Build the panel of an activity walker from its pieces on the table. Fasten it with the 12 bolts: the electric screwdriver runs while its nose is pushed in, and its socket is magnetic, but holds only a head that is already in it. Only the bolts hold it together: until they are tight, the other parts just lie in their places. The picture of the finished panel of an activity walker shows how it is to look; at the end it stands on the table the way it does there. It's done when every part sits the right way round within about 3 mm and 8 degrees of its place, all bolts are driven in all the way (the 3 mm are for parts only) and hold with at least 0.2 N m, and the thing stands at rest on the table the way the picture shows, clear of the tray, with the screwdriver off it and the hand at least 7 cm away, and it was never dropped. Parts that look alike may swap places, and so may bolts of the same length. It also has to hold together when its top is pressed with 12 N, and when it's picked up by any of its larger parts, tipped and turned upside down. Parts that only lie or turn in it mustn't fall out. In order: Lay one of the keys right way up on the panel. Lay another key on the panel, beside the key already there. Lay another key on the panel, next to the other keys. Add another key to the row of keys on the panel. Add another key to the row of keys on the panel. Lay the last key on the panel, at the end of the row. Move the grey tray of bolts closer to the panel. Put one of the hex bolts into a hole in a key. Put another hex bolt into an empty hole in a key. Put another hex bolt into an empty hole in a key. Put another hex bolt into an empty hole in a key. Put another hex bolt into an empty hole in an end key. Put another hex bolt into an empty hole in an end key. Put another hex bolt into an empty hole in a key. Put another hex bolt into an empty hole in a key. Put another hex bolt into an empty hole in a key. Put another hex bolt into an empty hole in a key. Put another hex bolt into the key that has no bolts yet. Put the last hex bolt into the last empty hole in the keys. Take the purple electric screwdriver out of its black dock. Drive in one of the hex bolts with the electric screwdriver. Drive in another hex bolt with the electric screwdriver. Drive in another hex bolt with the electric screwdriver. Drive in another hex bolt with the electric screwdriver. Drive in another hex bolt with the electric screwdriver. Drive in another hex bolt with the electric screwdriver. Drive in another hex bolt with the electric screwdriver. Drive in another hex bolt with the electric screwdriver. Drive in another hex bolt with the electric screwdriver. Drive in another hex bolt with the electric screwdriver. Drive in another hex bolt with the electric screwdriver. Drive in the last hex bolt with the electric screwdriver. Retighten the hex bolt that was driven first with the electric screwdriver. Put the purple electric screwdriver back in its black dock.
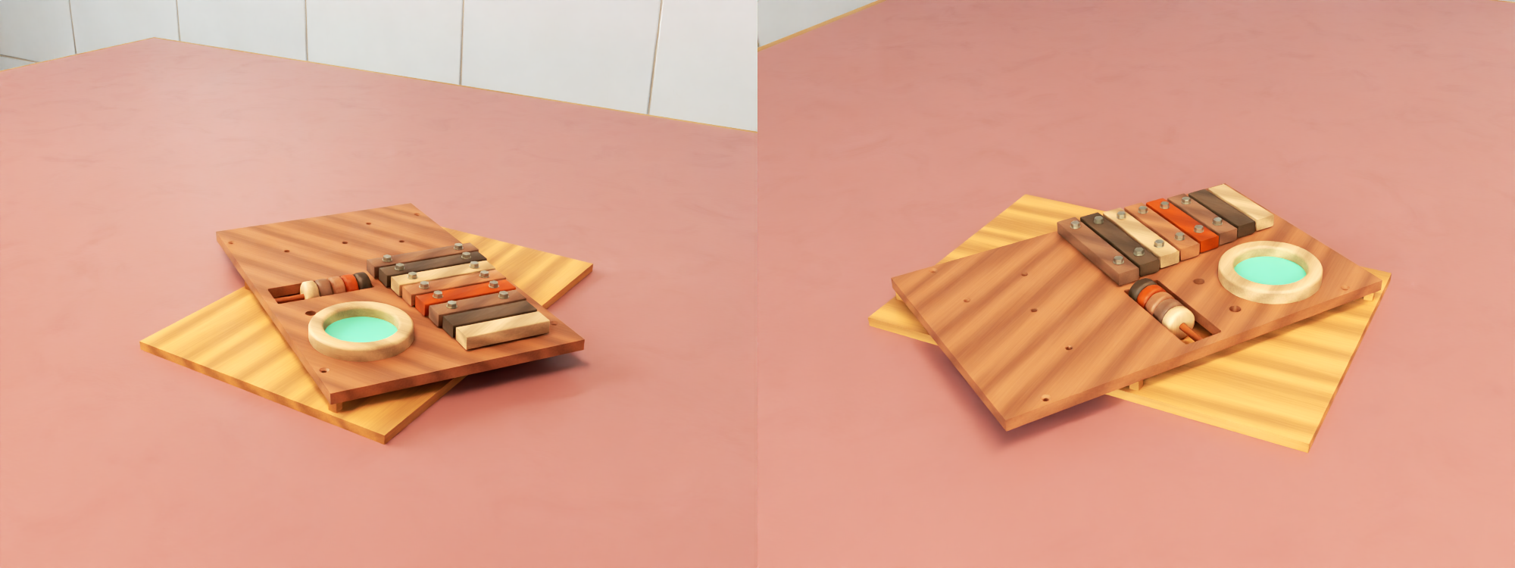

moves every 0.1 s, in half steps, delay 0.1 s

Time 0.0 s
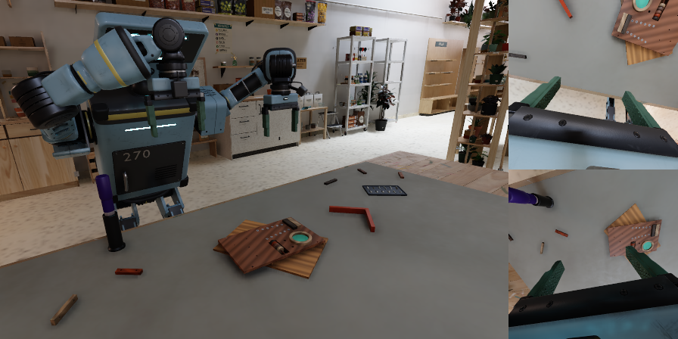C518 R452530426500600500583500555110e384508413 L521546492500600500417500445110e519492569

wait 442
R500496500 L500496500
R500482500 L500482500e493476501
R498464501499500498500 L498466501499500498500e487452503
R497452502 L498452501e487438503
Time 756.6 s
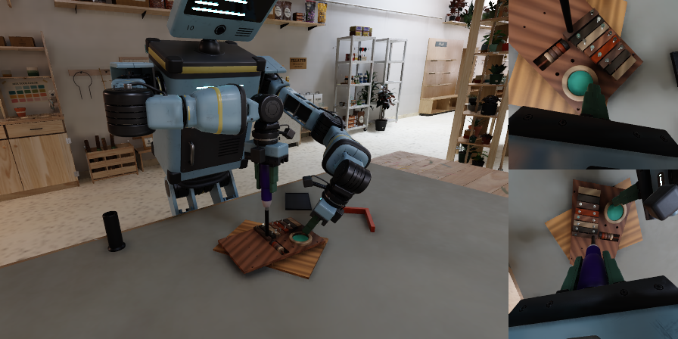C518 R506572430500600500578500437034e434513402 L533607433453585524545500589000e563544496

R502508499
hold
hold
hold
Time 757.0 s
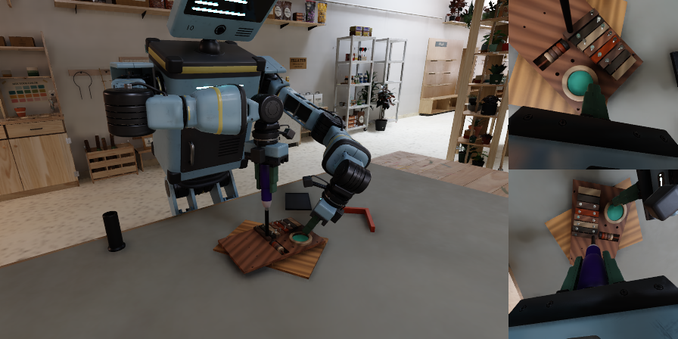C518 R506572431500600500578500437034e434514402 L533607433453585524545500589000e563544496

hold
R500508497
hold
R502508499
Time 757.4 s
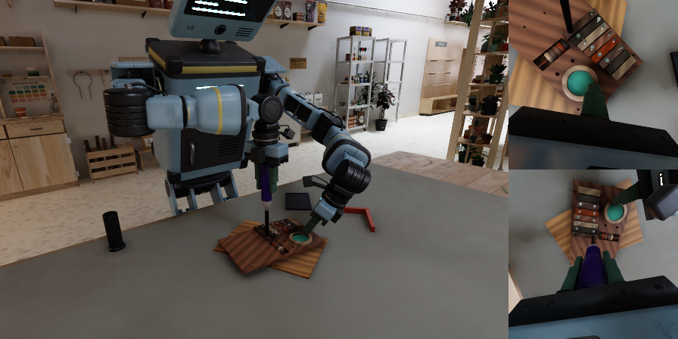C518 R506572430500600500578500437034e434514402 L533607433453585524545500589000e563544496

R502508499
hold
hold
hold
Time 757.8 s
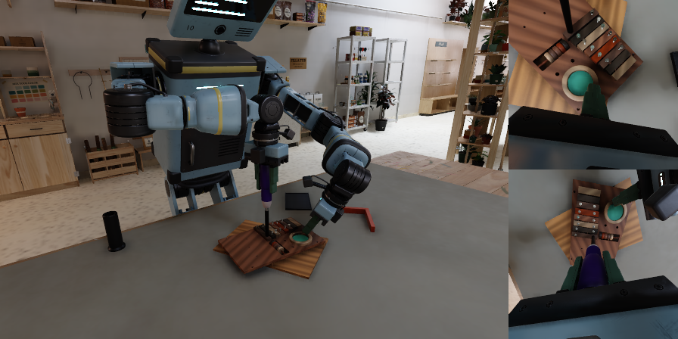C518 R506573431500600500578500437034e434514402 L533607433453585524545500589000e563544496

R500508497
hold
hold
R502508499
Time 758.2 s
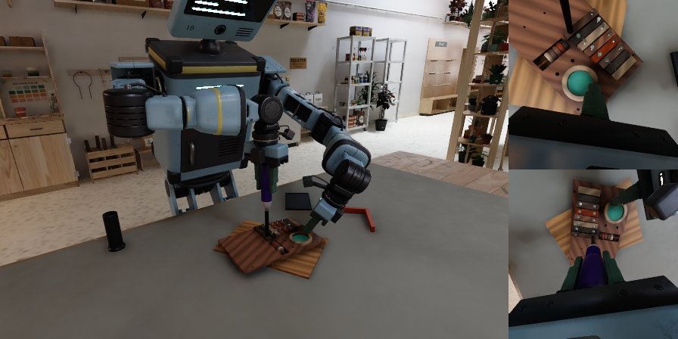C518 R506573430500600500578500437034e434514402 L533607433453585524545500589000e563544496

hold
hold
hold
hold
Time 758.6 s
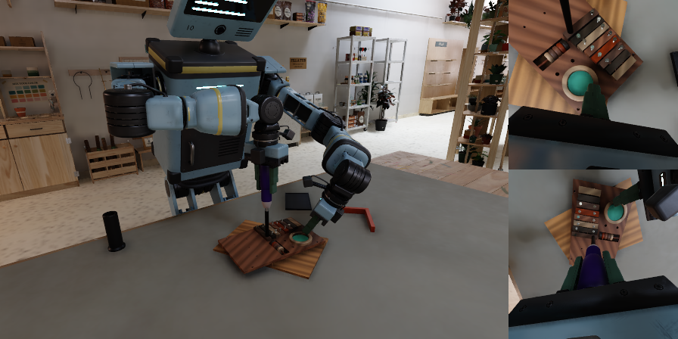C518 R506573430500600500578500438034e434514402 L533607433453585524545500589000e563544496

R502508499
hold
hold
hold
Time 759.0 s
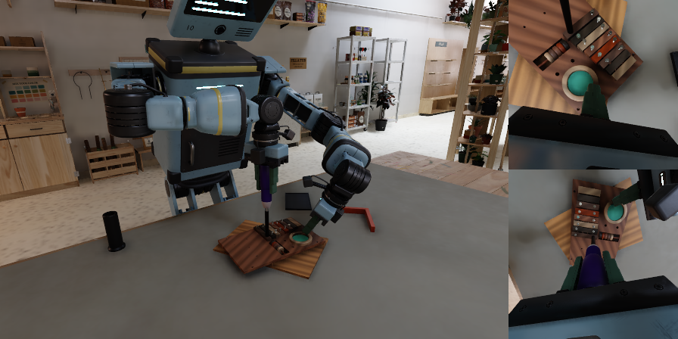C518 R506573431500600500578500437034e434514402 L533607433453585524545500589000e563544496

hold
hold
R502506499
R500502497
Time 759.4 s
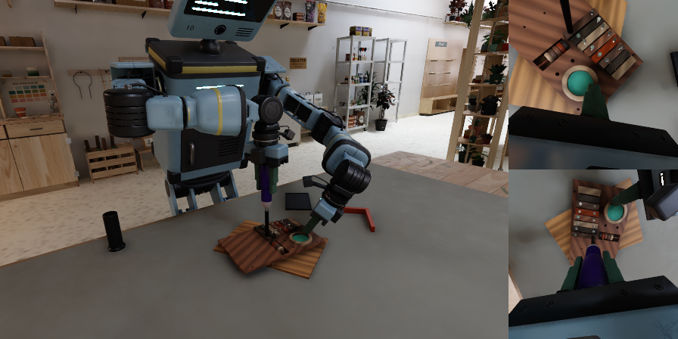C518 R506573431500600500578500437034e434514402 L533607433453585524545500589000e563544496

R500498497
R502500499e500492500
R502500499
hold
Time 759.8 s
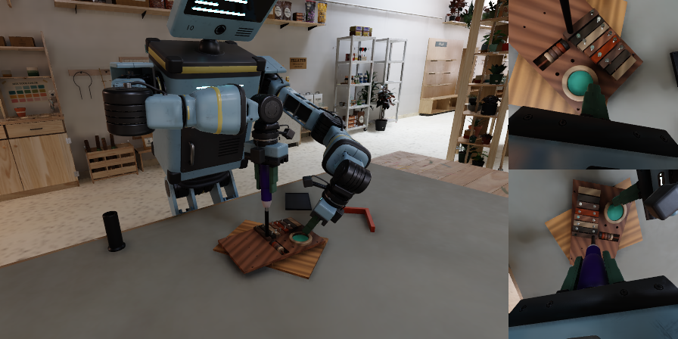C518 R506572430500600500578500437034e434513402 L533607433453585524545500589000e563544496

hold
hold
hold
hold
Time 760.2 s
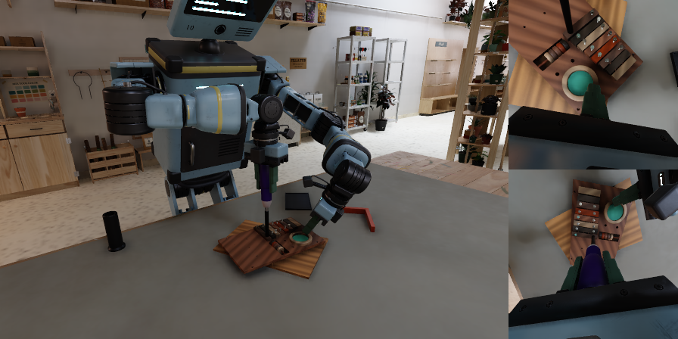C518 R506572430500600500578500437034e434513402 L533607433452585524545500589000e563544496

hold
hold
hold
hold
